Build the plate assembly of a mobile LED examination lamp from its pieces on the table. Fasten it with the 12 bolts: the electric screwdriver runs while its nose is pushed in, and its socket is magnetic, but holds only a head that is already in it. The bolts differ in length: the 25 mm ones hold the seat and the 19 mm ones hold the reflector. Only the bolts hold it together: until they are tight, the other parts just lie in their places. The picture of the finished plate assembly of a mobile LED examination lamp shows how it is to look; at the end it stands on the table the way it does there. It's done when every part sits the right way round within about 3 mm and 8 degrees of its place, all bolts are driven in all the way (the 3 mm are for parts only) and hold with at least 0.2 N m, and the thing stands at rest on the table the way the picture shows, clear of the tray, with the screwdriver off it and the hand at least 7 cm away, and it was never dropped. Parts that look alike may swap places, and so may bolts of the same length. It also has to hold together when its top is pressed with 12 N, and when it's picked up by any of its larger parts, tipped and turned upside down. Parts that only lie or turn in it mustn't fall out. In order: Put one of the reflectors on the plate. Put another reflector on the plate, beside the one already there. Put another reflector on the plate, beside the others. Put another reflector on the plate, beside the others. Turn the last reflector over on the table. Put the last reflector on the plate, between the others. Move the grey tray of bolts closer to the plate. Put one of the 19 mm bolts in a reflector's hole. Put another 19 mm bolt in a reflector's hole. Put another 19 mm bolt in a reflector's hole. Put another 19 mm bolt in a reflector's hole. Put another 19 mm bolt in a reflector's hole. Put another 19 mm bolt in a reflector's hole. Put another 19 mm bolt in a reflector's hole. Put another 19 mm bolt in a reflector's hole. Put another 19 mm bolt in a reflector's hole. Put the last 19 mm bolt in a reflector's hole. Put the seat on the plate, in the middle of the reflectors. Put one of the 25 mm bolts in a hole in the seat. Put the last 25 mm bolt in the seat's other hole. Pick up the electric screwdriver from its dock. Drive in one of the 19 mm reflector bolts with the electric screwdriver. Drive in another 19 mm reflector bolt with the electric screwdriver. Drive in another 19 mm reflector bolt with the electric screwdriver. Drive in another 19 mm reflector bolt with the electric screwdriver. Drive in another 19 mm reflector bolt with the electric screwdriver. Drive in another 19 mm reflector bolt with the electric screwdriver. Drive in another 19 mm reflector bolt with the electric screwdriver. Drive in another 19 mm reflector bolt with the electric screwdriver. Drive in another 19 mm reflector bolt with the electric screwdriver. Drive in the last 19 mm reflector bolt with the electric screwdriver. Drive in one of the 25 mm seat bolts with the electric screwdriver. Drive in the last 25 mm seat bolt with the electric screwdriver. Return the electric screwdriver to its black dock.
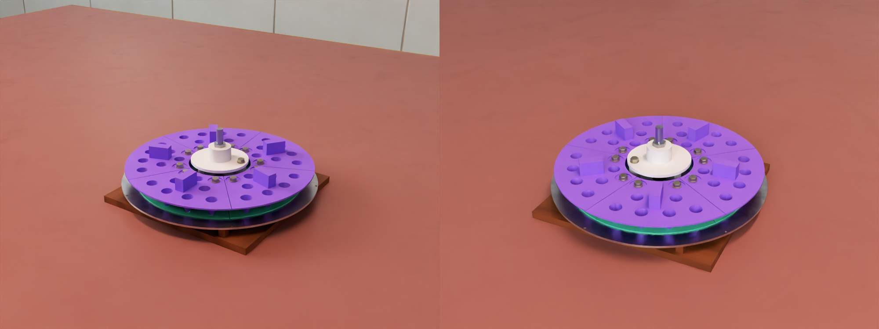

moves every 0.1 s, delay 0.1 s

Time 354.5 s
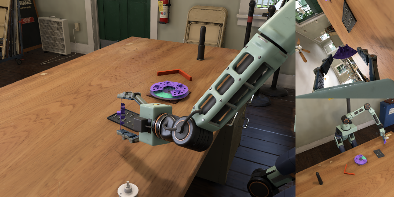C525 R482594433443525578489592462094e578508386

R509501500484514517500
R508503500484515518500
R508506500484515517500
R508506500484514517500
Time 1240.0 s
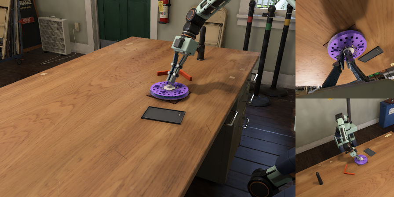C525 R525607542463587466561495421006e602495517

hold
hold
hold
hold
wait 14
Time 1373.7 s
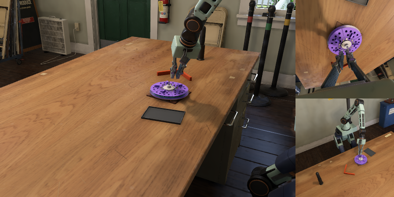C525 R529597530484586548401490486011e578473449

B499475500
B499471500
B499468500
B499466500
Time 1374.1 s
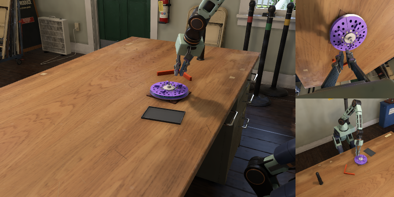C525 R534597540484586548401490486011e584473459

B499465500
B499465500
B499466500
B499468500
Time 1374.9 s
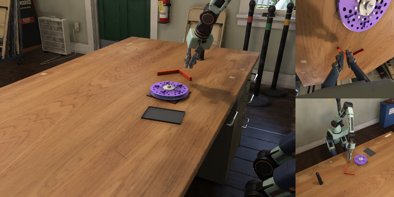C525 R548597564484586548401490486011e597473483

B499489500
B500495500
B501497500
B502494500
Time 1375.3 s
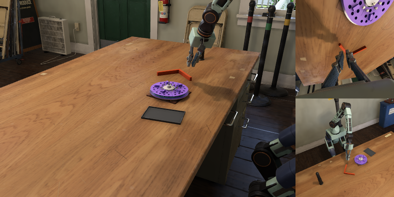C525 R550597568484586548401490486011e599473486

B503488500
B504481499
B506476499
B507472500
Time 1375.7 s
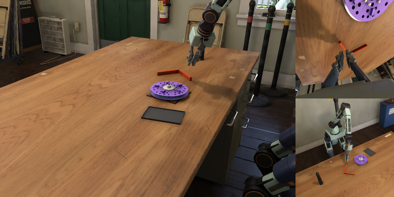C525 R551597574485586548401490487011e600473493

B508469500
B508467500
B509465499
B509464499
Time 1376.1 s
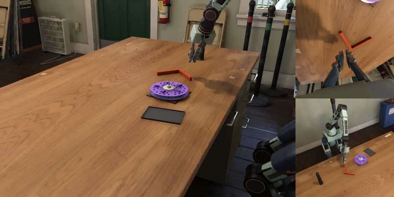C525 R555597588484586548401490487011e604473508

B509465500
B509467500
B508469500
B507472499
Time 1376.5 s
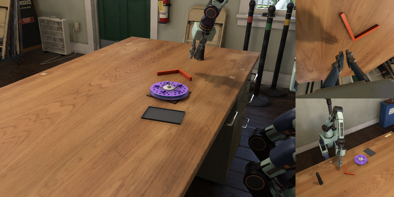C525 R558597604485586548401490487011e607473523

B506477499
B505481500
B503486500
B502492500
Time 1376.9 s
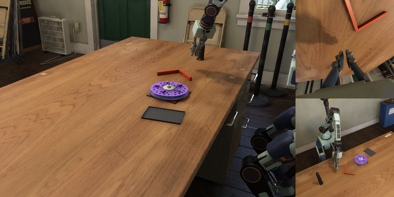C525 R561597614485586548401490487011e609473532

hold
hold
hold
hold
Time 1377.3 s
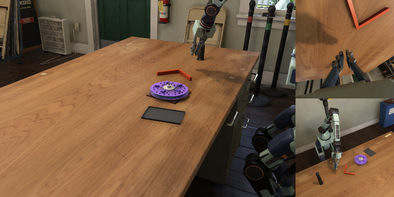C525 R561597615485586548401490487011e609473532

hold
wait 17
R500498500
R500496500
R500491500
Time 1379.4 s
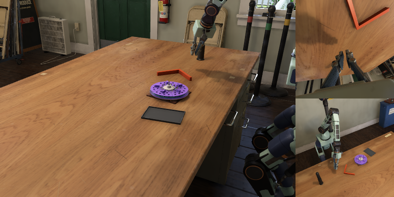C525 R561596615485586548401490487011e610473532

R501485501
R501478504499499499500
R502472509498498498500
R505467514496496498500
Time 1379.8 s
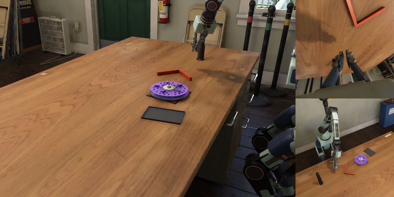C525 R561587617485587547401491486011e616468534

R508465518495494497500
R510466524493492496511
R511468529492491495500
R512470533491490494523
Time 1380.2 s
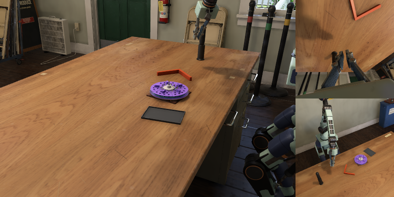C525 R565573625485591538403494477016e627462546

R513474534490489494500
R514478536490489494515
R515482538490489493500
R515489538490488493500
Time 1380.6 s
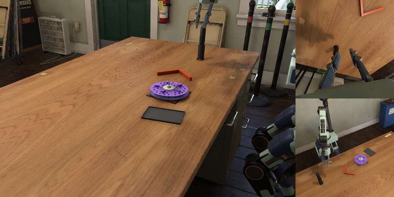C525 R571562640489597522407499462049e628466561

R515496539490488493500
R515502536490489494500
R512506531491491495500
R510508524494493496500
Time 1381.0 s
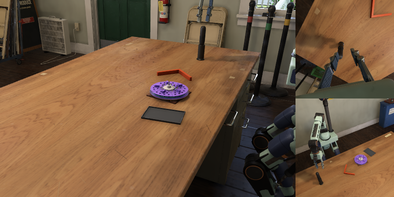C525 R578561658498600504416500446048e623479580

R506507515497495497500
R503504509499497498500
hold
R500501501500500500500
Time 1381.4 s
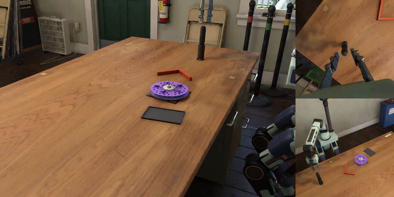C525 R580563662501600500419501441048e622485586

hold
hold
hold
hold
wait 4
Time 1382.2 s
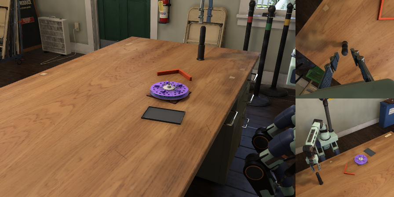C525 R580563662501600500419501441048e622484586

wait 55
R499501502
R499503503
R498506504
R498509504
R498514504
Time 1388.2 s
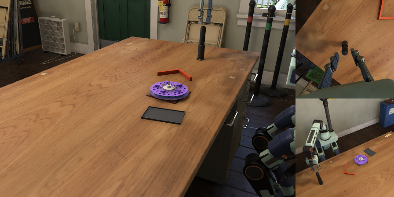C525 R579565664501600500419501441048e621487588

R499520503
R499525501
R499529500
R499532500
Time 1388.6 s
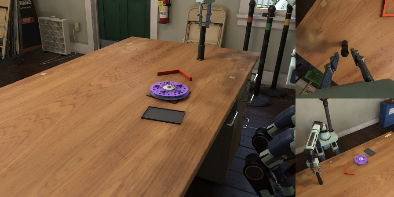C525 R579574665501600500419501441048e620489589

R500532500
R501529501
R500524501
R500517501
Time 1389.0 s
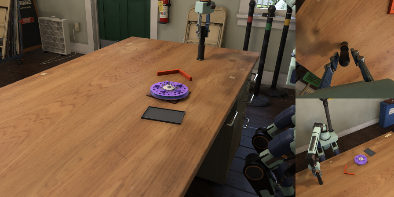C525 R579588665501600500419501441048e618493591

R500512500
R500507500
hold
R500501500
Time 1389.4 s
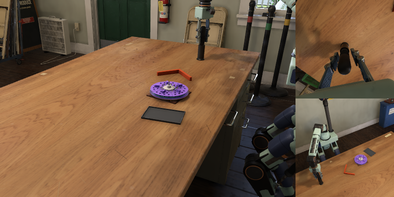C525 R579592665501600500419501441048e617494591

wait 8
R500500500500500500460
R500500500500500500460
R500500500500500500460
R500500500500500500463
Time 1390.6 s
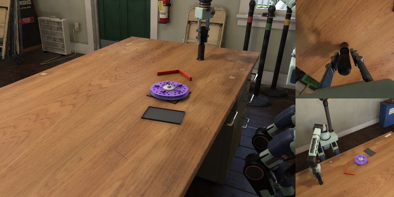C525 R579592665501600500419501441032e617494592

hold
hold
hold
hold
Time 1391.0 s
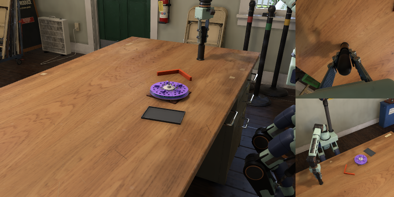C525 R579592665501600500419501441032e617494591

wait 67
R500498500
R500495500
R500490500
R500486500
R500480500
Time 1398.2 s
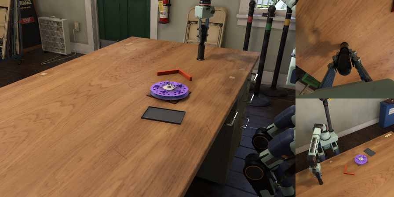C525 R579589665501600500419501441032e618493591

R500475501
R501470501
R501466501
R499465499
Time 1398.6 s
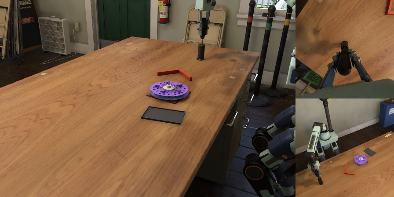C525 R579577665501600500419501441032e620490589

R497466496500499500500
R492471490500497500500
R485479483500496500500
R476488474500494500500
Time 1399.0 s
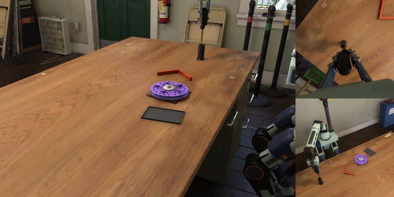C525 R575564661500600501421501438032e620486586

R470497467499492500500
R467501463500491500500
R467502461500490500500e487494478
R468502459499490500500
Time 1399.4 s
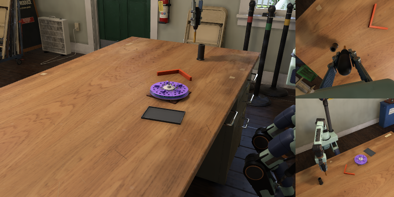C525 R561564645501600501430501428032e616483577

R470503458499490500500
R472504457500490500500
R474503455500490500500
R476503454500490500500
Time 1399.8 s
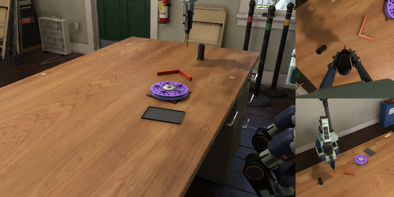C525 R549566627501600500442501419032e612480568

R477502454499490501500
R479502452499490500500
R481502451500490500500
R483502451500490500500
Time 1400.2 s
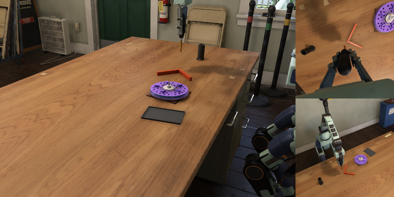C525 R539568606501600500455501411032e611477559

R485501451499491500500
R487502451499491500500
R487503450500490500500
R488502449500490500500
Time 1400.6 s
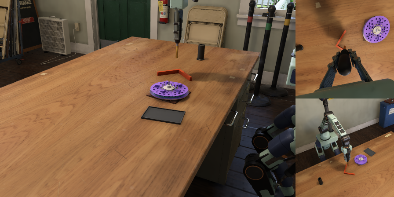C525 R533569584501600501469501405032e610475551

R489502448499491500500
R491502448499491500500
R494502448500491500500
R496501447500491500500
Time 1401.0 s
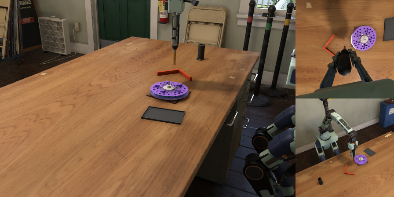C525 R529571561501600500482501402032e610473542

R498501447500491500500
R499504455499492500500
R499508463499494500500
R500511474499496500500
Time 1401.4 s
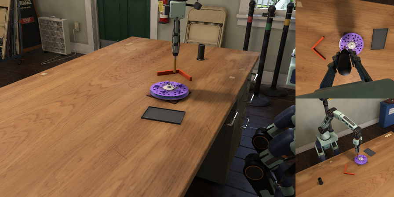C525 R528573541501600500494500400032e610473536

R500512483500497500500
R501509492
R501507498
R501504500
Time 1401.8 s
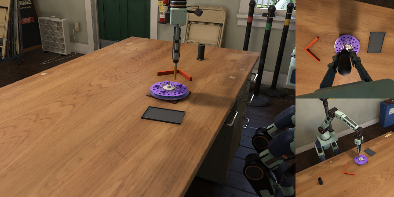C525 R528577536501600501497501400032e609473534

hold
hold
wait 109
R501500500
R502502499
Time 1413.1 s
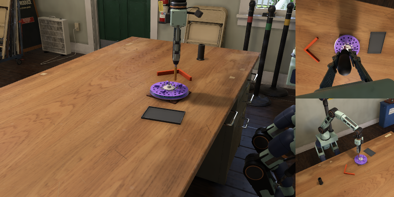C525 R528578537501600500497500400032e609474534

R503504498
R504505497
R505507497
R504507497
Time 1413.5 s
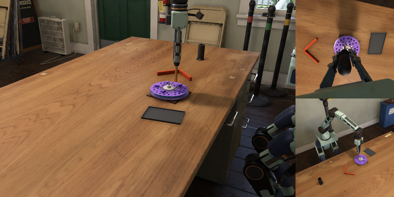C525 R530580536501600500497500400032e609473534

R504505498
R504504498
R502502499
R500502499
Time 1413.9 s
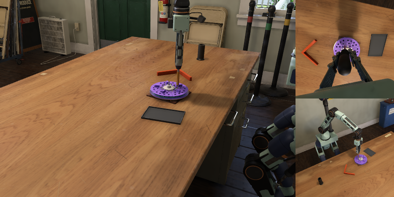C525 R531583535501600500497500400032e609473533

R500502500
R500502500
hold
R500500500
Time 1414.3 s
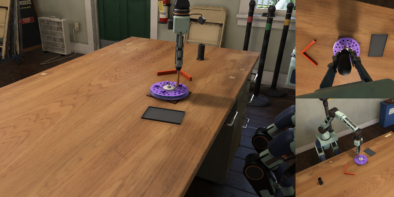C525 R531584535501600500497500400032e609474533

hold
R500500500
hold
R500500500
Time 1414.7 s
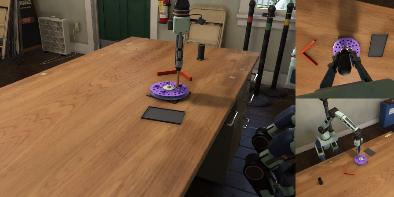C525 R531584535501600500497500400032e609474533

R500500500
R500500500
R500500500
R500501500
